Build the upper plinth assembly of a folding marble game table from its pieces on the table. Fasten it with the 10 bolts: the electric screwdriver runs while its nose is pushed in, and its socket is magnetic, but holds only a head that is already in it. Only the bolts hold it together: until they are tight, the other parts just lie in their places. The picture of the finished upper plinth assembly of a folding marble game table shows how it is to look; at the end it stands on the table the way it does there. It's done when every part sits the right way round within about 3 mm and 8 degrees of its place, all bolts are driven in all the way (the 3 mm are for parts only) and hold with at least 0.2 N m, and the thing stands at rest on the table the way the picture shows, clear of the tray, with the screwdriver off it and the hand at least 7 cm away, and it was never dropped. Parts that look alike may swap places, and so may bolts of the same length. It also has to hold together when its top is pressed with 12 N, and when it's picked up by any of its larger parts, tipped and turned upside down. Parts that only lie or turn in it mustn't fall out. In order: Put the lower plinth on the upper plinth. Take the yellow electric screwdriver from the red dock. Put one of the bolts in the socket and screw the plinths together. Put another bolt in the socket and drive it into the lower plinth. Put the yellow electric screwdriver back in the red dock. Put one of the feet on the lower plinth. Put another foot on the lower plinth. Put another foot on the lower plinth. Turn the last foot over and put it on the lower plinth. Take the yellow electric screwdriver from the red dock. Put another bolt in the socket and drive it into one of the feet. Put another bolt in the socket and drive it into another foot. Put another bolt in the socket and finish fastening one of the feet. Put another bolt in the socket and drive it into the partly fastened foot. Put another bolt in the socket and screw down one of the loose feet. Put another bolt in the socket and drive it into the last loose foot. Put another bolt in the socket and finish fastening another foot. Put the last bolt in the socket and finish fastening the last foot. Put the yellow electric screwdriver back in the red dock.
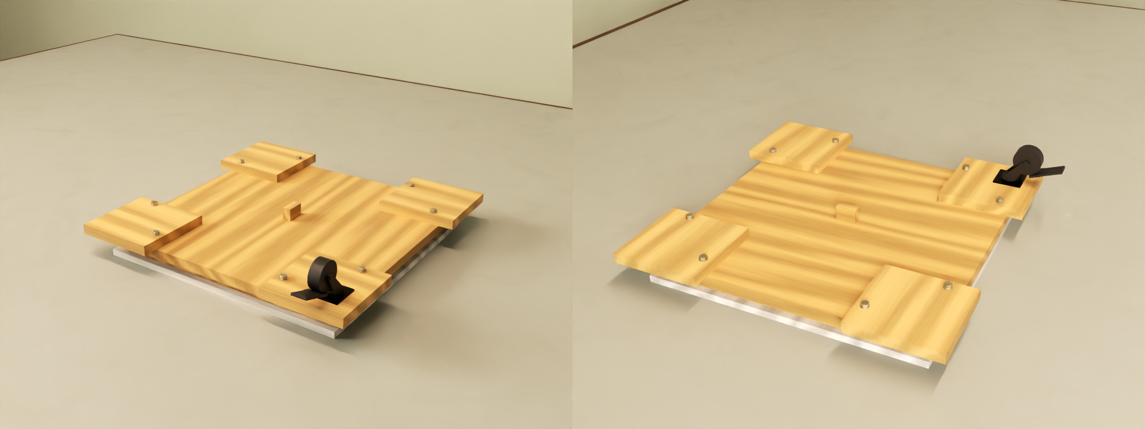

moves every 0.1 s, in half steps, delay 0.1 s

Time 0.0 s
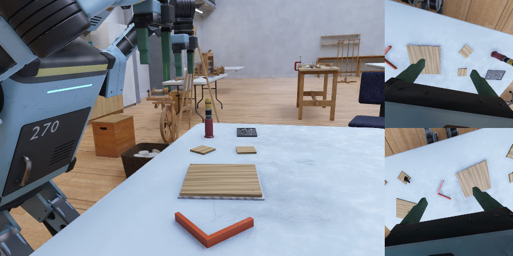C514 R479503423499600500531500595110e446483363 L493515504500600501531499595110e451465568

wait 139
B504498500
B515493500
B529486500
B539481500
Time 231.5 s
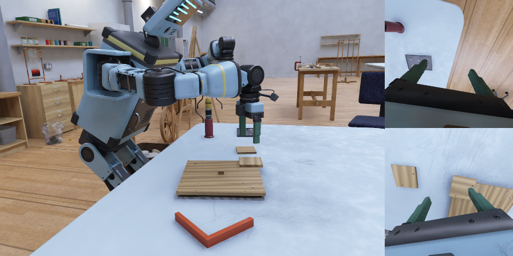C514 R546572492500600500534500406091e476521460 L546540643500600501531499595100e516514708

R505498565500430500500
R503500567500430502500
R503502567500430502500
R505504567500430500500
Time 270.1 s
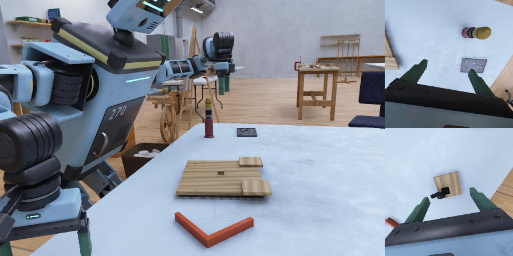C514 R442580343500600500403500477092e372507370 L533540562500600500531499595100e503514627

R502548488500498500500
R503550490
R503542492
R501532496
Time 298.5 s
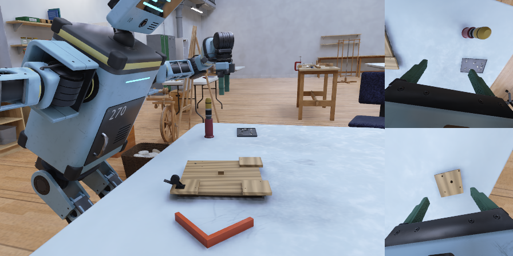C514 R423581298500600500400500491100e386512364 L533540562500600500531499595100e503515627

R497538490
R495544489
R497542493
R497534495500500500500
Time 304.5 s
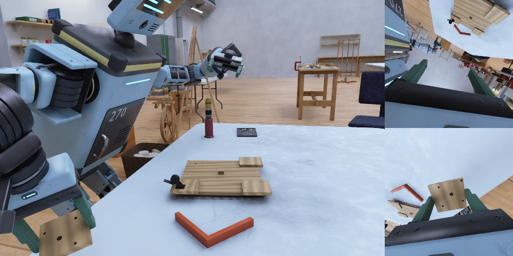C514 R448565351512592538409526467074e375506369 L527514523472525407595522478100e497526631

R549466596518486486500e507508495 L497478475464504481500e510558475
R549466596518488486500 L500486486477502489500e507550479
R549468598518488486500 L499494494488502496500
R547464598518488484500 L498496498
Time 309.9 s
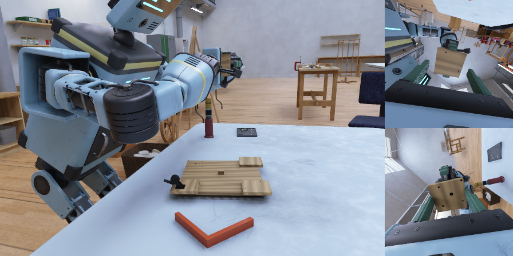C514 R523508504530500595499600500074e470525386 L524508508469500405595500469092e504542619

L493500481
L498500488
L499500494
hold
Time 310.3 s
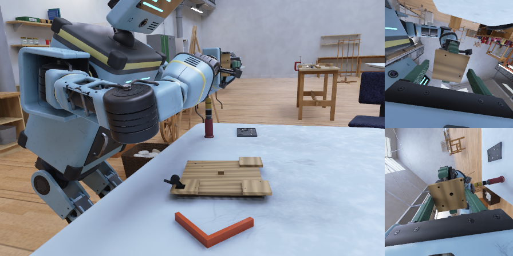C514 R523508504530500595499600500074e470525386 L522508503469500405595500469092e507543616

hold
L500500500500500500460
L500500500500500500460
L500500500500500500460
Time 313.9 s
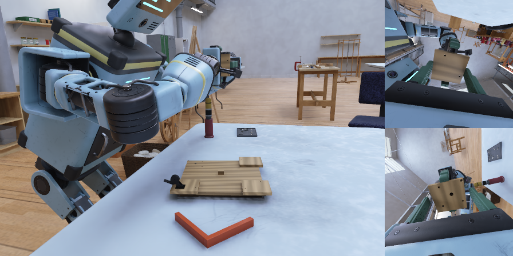C514 R523508504530500595499600500096e470525386 L522508503469500405595500469073e507543616

R492502475498500498500 L502496512502500498500
R485504462495500495500 L502492516505502495500
R481508449488498486500 L496480512510502483500
R478512440479496477500 L488470502516504472500
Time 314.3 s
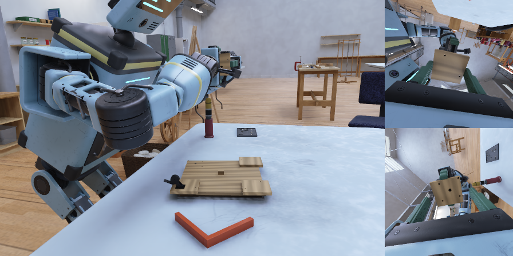C514 R521508499530502595501600498096e466527383 L523507506469502405595499469073e506542618

R477518436466494467500 L475466490524506461500e536438485
R475522438458490456505e458486468 L467468479529508450500
R473524437452486451500 L460478472534512442500
R475524434451484449500 L460492468536518443500
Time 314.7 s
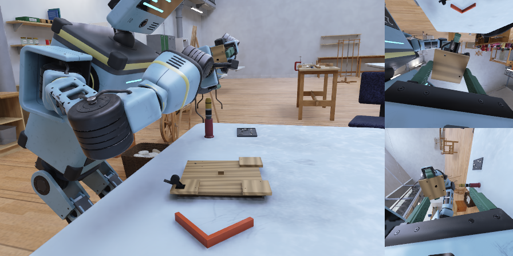C514 R516512486528516595525594476096e456528375 L518501504469527409590478463073e513530614

R475526432450482451500 L460504468538522445500
R475526432452478451500 L462508470538524445500
R473526432452472453500 L460510472538528447500
R473526432452468455500 L459508474539532451500
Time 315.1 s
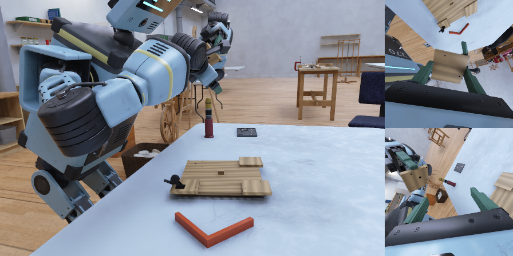C514 R510517471526540588561564454101e448525370 L510501498475562426568457441073e524515599

R473526432452466455500 L461508474541536455500e520418402
R471526431454462457500e472484486 L463508475542540460500
R471528431453458461500 L465518479539538465500e503436408
R471530431454456465500 L468534483535532471500
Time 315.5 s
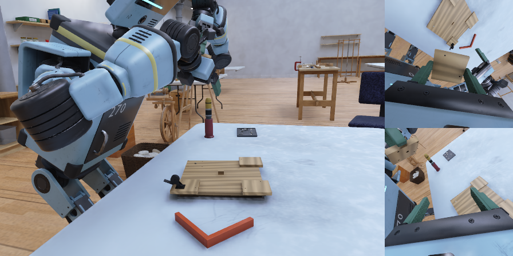C514 R504522456522561576588522458101e440521367 L502502492485588454534461414073e529498578

R473518432455452463500 L474546486527526478500
R473524432456450467500 L479572489522522485500
R473522432458448472500 L485588492516516490500
R473522432457446476500 L489598492511512493500e508540483
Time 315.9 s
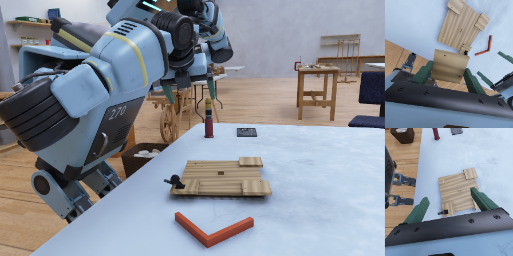C514 R498528441516578560599488490101e436520365 L496513489494597478509478403073e529494564

R473522434459442478500 L491602495511510495500
R473522432460440482500e482490495 L490604497511510495500
R474522430462440484500 L491602495509510495500
R472524427463438489500 L491604493509510495500
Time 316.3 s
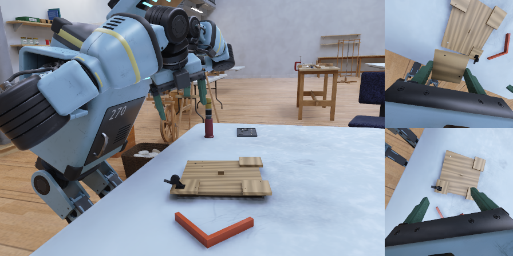C514 R492533426509591539590475537101e432518363 L494535488497599486500486401073e531503560

R472524427463436493500 L493606493510510497500
R474520428464434495500e481492493 L495604493511510495500
R475518434468440499500e477482493 L497602495509508495500e499550482
R478514442472448500500 L494598497507508495500
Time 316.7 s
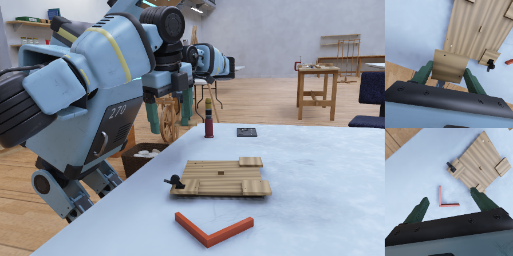C514 R486538411502599517560485579101e427517362 L492558486499600494492494400073e531515555

R484508455480460501500e478480497 L496584499505506497500
R490510470486472502500 L498574502504504499500
R496504483492486501500 L500548500502502498500
L498530500
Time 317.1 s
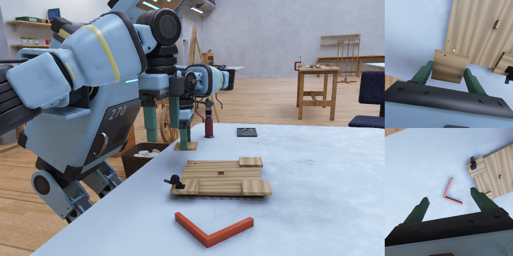C514 R482540401499600501533499594101e423514361 L491576486501600499487499401073e530524553

L500514500
L500504500
hold
hold
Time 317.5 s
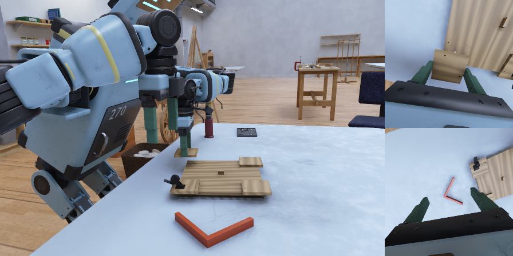C514 R482541400499600500531500595101e423514361 L491581486502600499487499401073e530527553

hold
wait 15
L508508499
L521520497
L527526494502498502500
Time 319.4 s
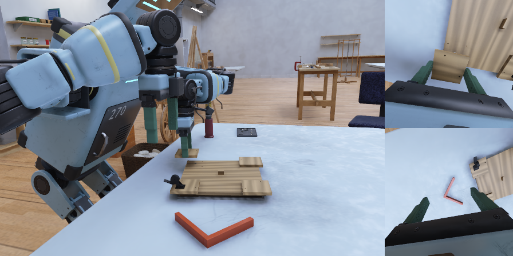C514 R482540400499600500531500595101e423514361 L493582486502600499487499401073e530527553

L525528493
L517524496
L506516499
hold
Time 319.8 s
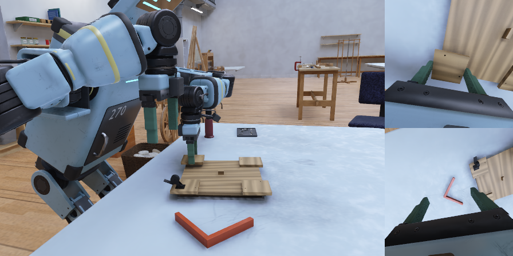C514 R482541400499600500531500595101e423514361 L497587485500600500488500401073e530530554

hold
L500500500
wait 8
L498500502
hold
hold
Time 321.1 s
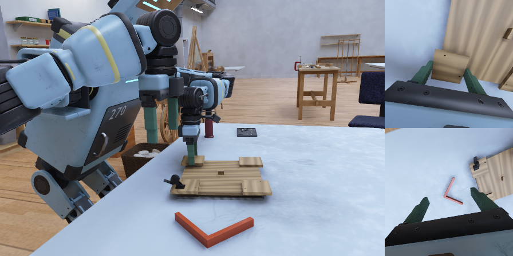C514 R482541400499600500531500595101e423514361 L497588485501600500488500401073e530530555

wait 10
L500498500
hold
L500500500
hold
L500500500
hold
hold
hold
hold
hold
hold
hold
Le494530501
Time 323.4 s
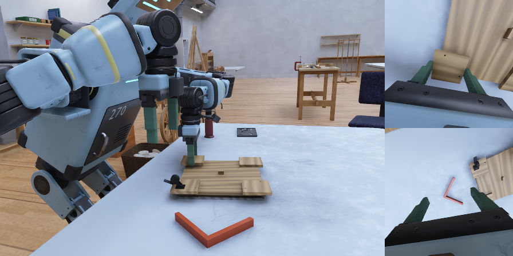C514 R482541400499600500531500595101e423514361 L497588485501600500488500401073e530530555

hold
hold
hold
hold
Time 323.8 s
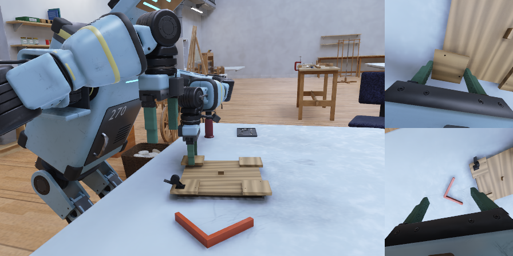C514 R482540400499600500531500595101e423514361 L497587485501600500488500401073e529534555

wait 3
L502500498
hold
hold
L500498500
hold
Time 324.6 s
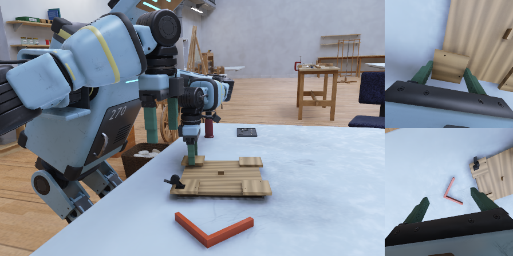C514 R482541400499600500531500595101e423514361 L497588485501600500488500401073e529534555

hold
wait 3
Le496516501
hold
hold
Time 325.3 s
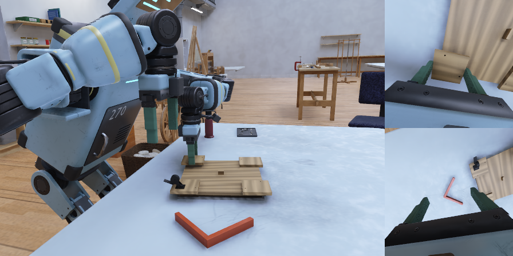C514 R482540400499600500531500595101e423514361 L497587485501600500488500401073e529535555

hold
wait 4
L498500502
hold
hold
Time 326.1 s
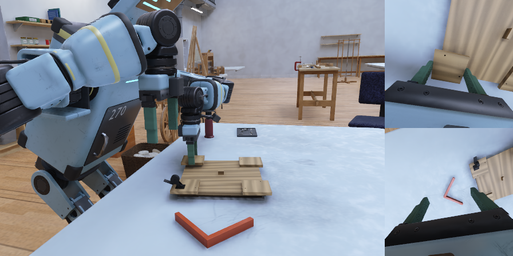C514 R482541400499600500531500595101e423514361 L497587485501600500488500401073e528536555

L500498500
hold
L500500500
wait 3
Le496516499
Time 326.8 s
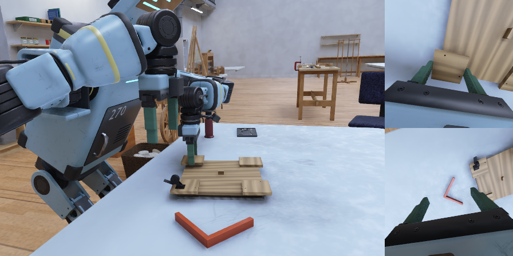C514 R482541400499600500531500595101e423514361 L497587485501600500488500401073e528536555

hold
hold
L500498498500502500500
hold
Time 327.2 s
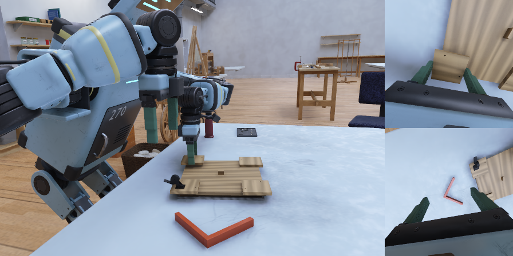C514 R482540400499600500531500595101e423514361 L497587485501600500488500401073e528538555

hold
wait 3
L502500498
hold
hold
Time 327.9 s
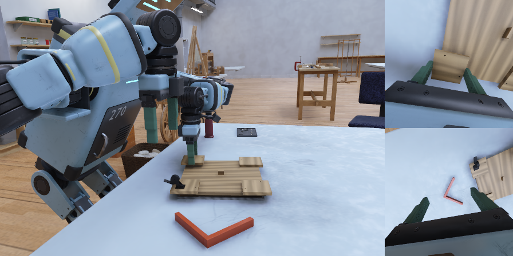C514 R482540400499600500531500595101e423514361 L497587485500600500487500401073e528538555

L500498500
hold
hold
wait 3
Le496512501
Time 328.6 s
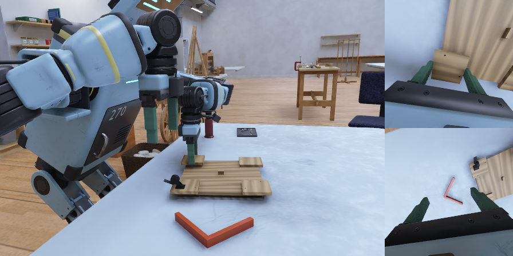C514 R482541400499600500531500595101e423514361 L497587484500600500487500401073e528538555

hold
hold
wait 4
L500500502
L502500502
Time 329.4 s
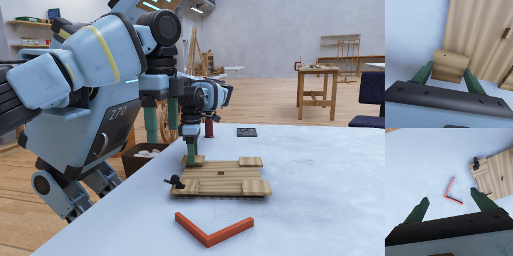C514 R482541400499600500531500595101e423514361 L497587485500600500487500401073e527539555

hold
hold
L500498500
hold
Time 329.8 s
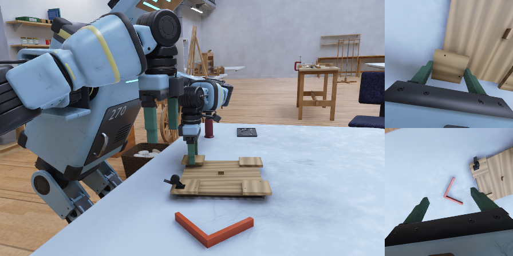C514 R482541400499600500531500595101e423514361 L497587485500600500487500401073e527539555

hold
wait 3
Le496512501
hold
hold
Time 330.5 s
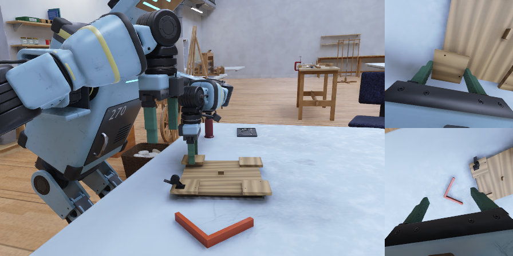C514 R482540400499600500531500595101e423514361 L497587485500600500487500401073e527540555

hold
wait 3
L498500500500498500500
L494500499
L494500501
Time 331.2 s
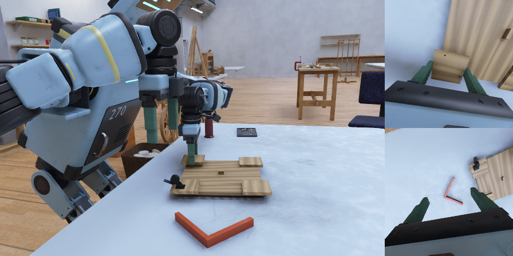C514 R482541400499600500531500595101e423514361 L497587485500600500488500401073e527541555

hold
hold
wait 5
Le496510499
hold
